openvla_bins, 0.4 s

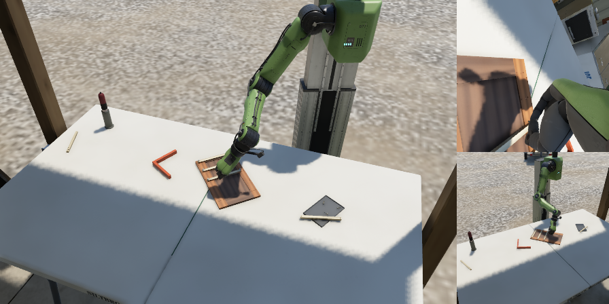R -21 90 1638, -25 35 90, -62 66 -43, 0, tips 18 39 106, 19 52 108, 7 43 69, -10 41 61. Base. Camera 1197, -1 -76 -65

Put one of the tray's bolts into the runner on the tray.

157 142 111 134 92 91 0 128 128 128 128 128 128 128 128 128 128 128 128 128 128 128
